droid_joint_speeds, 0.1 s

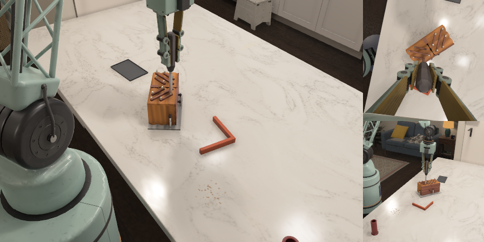R joints 16 20 129 2 32 102, 548 -136 259, -1 2 -100, 88 -48 -2, 29. Torso joints 111. Base. Camera -384 -426 822, 73 20 -65, 26 -97 0

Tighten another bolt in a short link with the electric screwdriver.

[0.00, 0.00, 0.00, 0.00, 0.00, 0.00, 1.00, 0.000, 0.000, 0.000, 0.00]
